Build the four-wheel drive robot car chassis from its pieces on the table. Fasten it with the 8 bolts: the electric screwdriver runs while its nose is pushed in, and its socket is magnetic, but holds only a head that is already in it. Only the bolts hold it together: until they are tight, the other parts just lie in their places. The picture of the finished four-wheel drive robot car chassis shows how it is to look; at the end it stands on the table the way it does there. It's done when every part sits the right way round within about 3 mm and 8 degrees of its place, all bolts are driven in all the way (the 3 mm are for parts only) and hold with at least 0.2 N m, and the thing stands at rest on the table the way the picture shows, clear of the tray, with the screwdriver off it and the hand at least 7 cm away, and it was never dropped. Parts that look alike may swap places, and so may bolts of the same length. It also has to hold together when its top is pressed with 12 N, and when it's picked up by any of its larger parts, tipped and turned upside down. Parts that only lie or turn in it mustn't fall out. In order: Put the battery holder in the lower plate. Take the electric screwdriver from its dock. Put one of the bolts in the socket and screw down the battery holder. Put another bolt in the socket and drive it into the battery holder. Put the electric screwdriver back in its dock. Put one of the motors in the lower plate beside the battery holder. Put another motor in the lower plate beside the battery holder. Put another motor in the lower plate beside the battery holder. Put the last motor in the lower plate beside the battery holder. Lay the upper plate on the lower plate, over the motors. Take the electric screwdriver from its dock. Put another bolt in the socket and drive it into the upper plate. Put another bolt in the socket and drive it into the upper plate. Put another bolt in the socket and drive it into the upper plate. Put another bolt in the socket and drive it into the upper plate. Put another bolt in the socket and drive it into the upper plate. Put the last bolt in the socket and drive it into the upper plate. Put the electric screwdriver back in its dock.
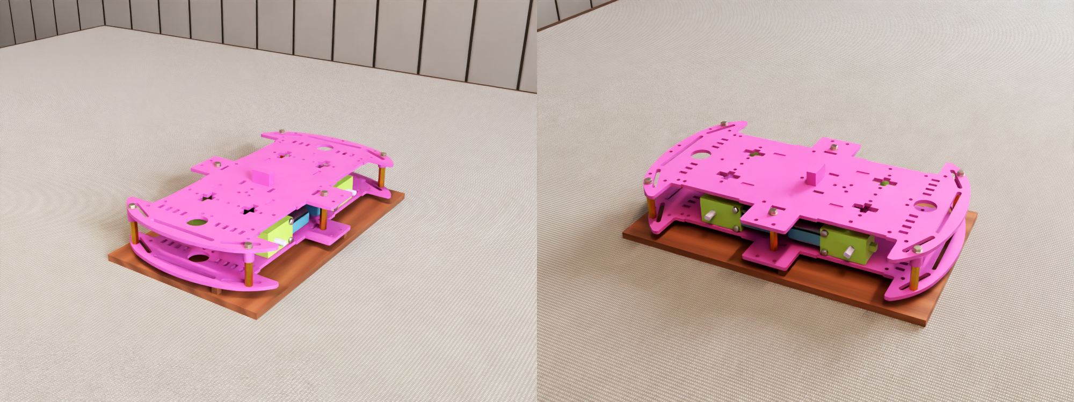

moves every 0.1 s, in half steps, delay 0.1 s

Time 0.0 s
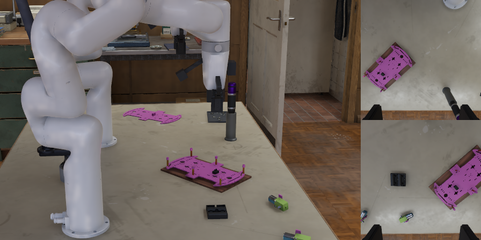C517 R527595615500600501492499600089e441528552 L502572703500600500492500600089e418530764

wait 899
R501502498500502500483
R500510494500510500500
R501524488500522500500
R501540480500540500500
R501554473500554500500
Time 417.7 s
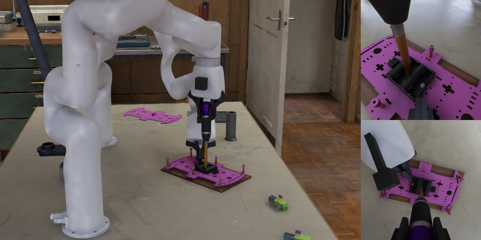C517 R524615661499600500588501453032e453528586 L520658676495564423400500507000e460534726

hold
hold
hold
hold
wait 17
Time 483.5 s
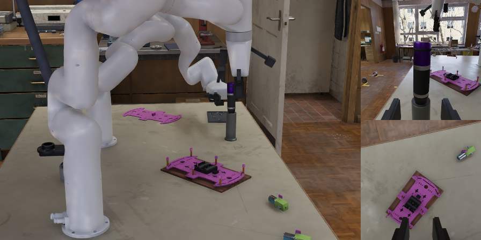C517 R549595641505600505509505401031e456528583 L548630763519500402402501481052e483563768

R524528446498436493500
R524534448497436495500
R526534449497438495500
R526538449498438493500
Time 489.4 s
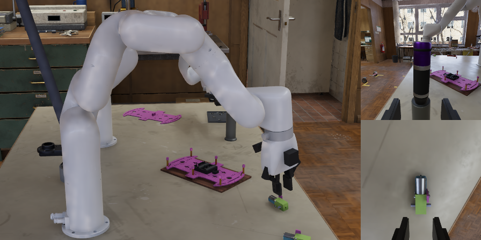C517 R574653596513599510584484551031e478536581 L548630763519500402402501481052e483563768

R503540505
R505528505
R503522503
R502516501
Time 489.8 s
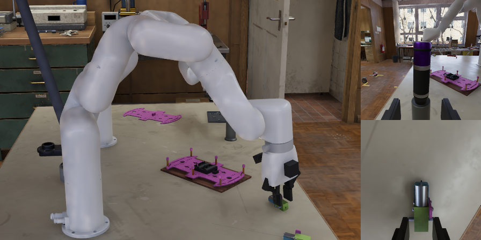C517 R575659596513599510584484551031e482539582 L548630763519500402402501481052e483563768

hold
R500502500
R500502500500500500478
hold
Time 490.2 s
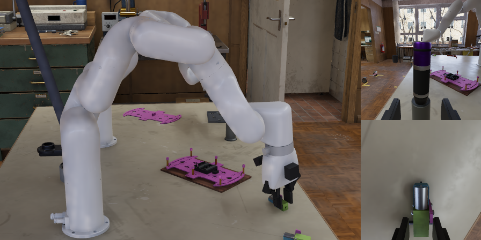C517 R575659596513599510584484551031e483540582 L548630763519500402402501481052e483563768

hold
hold
hold
hold
hold
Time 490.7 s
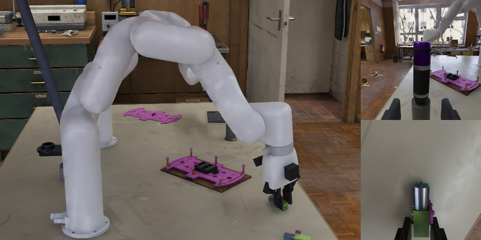C517 R575659596513599510584484551019e483540582 L548630763519500402402501481052e483563768

hold
hold
hold
hold
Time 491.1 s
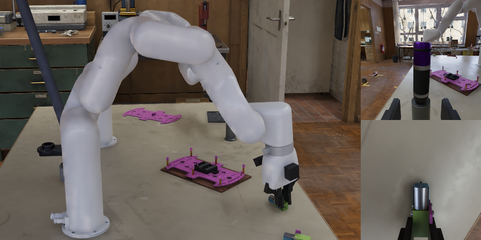C517 R575659596513599510584484551018e483540582 L548630763519500402402501481052e483563768

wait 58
R500498500
R500488500
R501474502
R498454508500498500500
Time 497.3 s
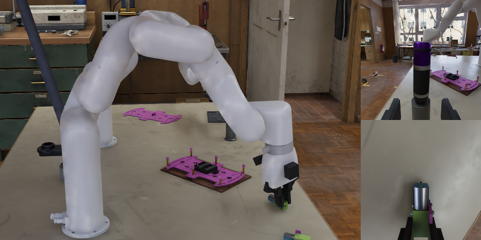C517 R575657596513599510584484551018e482539582 L548630763519500402402501481052e483563768

R488440513498496501500
R474436526495496503500
R458442541495494505500
R449450551492492506500
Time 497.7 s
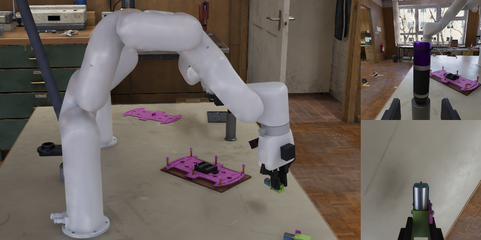C517 R568642604511599507582487556018e472533582 L548630763519500402402501481052e483563768

R445454552490492506500
R439458558490490508500
R441464559490490508500
R436476562490488508500
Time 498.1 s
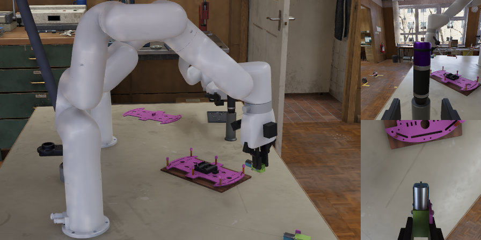C517 R557635615507600501579494561018e462529582 L548630763519500402402501481052e483563768

R436488562490488508500
R433502565492490508500
R435508568492490508500
R436518564490488508500
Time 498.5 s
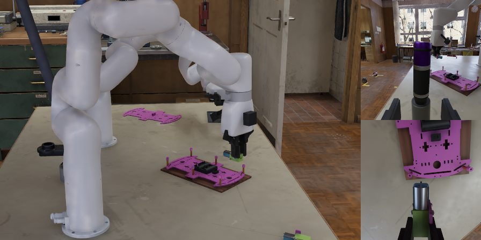C517 R542634629501600494574503568018e458528584 L548630763519500402402501481052e483563768

R437526560490488508500
R443538553492492506500
R452546549495492505500
R469554531497494505500
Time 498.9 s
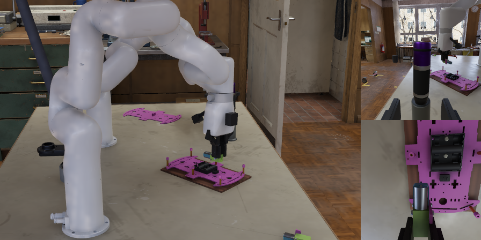C517 R530642641497599487568511573018e461530589 L548630763519500402402501481052e483563768

R488550515
R497540505
R497524503
R500510500
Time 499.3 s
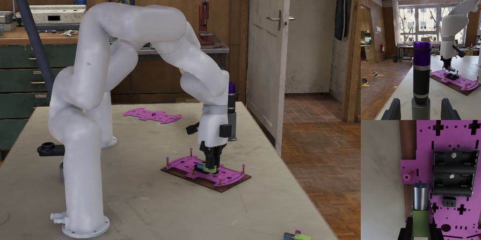C517 R528651643496599487567512573018e464532592 L548630763519500402402501481052e483563768

hold
hold
hold
hold
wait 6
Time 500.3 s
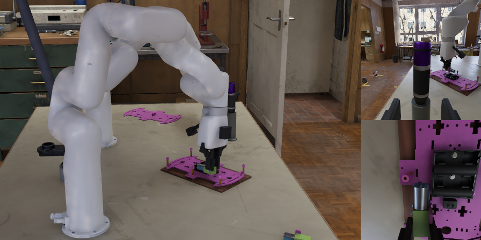C517 R528651643496599487567512573018e465532592 L548630763519500402402501481052e483563768

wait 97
R500502500
R501508502
R499514502499500502500
R499512502
R500510500499498502500
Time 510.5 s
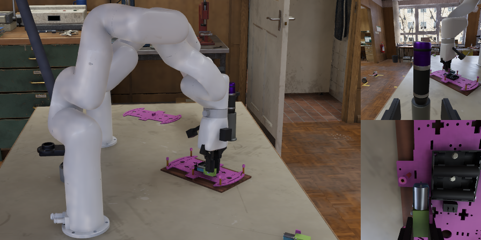C517 R528654643496599487567513573018e466533593 L548630763519500402402501481052e483563768

R500506500
R499504498
R498504499
hold
R498504501
hold
R497504503
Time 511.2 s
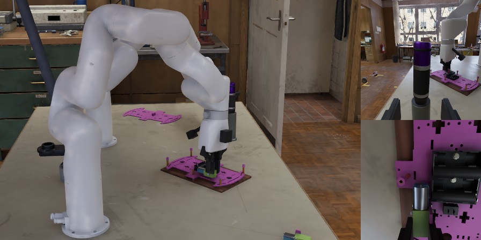C517 R528654644495599487566513574018e467533593 L548630763519500402402501481052e483563768

hold
R497504503
R497504503
hold
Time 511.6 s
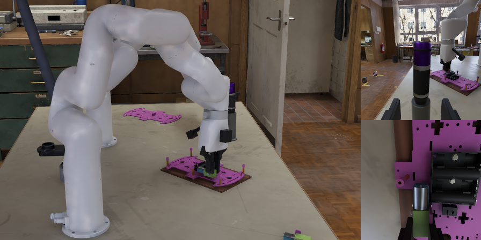C517 R528654644495599487567513574018e467533594 L548630763519500402402501481052e483563768

R497504505
hold
R499500504
R499502502507500498500
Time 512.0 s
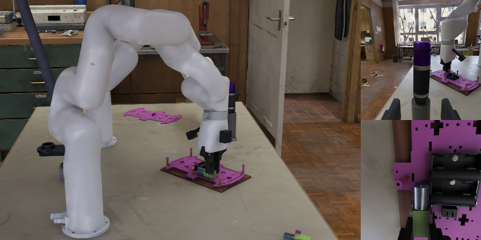C517 R528655644495599486567513573018e467534594 L548630763519500402402501481052e483563768

R498504499514500495500
R499504498518500494500
R499504498516500494500
hold
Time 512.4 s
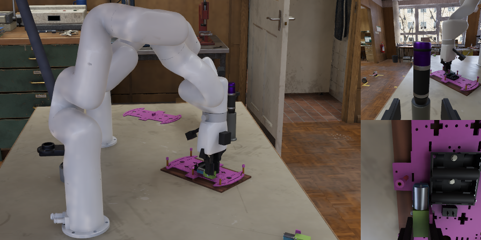C517 R528656643499600498567502574018e464532590 L548630763519500402402501481052e483563768

R500500500502500499500
hold
hold
hold
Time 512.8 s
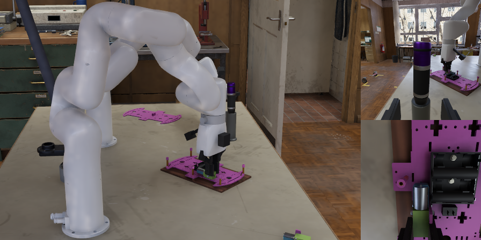C517 R528656643499600499567501574018e464531590 L548630763519500402402501481052e483563768

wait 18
R500502500500500500514
R500502500500500500510
hold
hold
hold
R500500500
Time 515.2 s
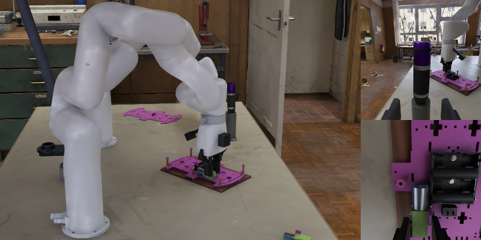C517 R528656643499600499567501574029e464531590 L548630763519500402402501481052e483563768

R500498500
R500490500
R501480498
R501464498
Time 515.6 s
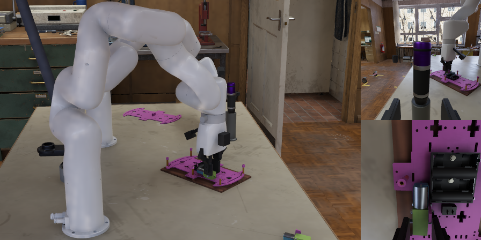C517 R528654643500600499567501574029e463531589 L548630763519500402402501481052e483563768

R500454500
R501452502
R500462500
R500472500
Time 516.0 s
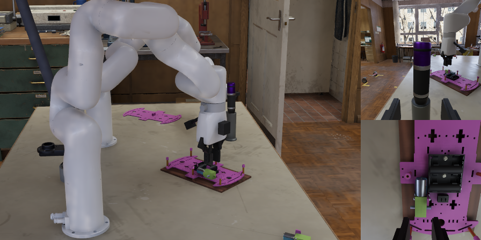C517 R528644643500600499567501574029e458529586 L548630763519500402402501481052e483563768

R499484502
hold
hold
hold
